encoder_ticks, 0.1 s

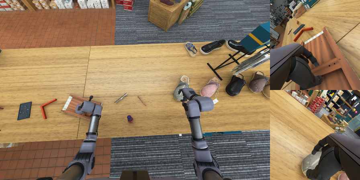R joints -8 21 117 16 -70 10, 440 -350 931, 0 1 -100, 100 0 0, 26, tips 15 18 124, 23 75 126, 5 44 74, -11 40 66, -27 38 59. L joints -4 7 82 -32 -78 93, 376 426 791, 0 1 -100, -7 -100 -1, 13, tips 15 -27 124, 22 -65 125, 5 -45 63, -12 -43 55, -28 -40 51. Torso joints 558. Base. Head 0 69. Camera 216 0 1645, 36 0 -93, 0 -100 0
1956,2284,3376,2227,1246,2158,26,15,18,124,23,75,126,5,44,74,-11,40,66,-27,38,59,2008,2124,2983,1689,1160,3110,13,15,-27,124,22,-65,125,5,-45,63,-12,-43,55,-28,-40,51,558,0,0,2048,2048,2830

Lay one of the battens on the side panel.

1955,2285,3376,2227,1246,2158,26,15,19,124,22,75,126,5,44,74,-11,40,66,-27,38,59,2007,2123,2977,1689,1164,3113,0,17,-39,122,21,-54,122,5,-44,63,-12,-44,55,-27,-39,51,558,0,0,2048,2048,2830
